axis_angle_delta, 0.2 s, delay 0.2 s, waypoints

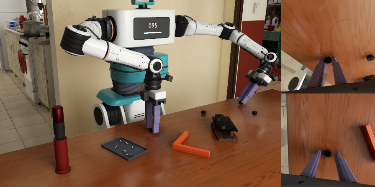R 352 -152 20, 0 0 -100, 99 -13 0, 44. L 345 438 21, -18 -56 -81, 95 -31 0, 22. Base. Camera 1196 -792 480, -79 55 -29, 57 82 0

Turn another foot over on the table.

right position: 0.0 0.0 0.0; rotation: -1.00 0.01 -0.04 0.5
left position: -0.3 -0.5 0.4; rotation: 0.95 -0.30 0.00 27.8; gripper: 1.6
base: 0.0 0.0 0.0
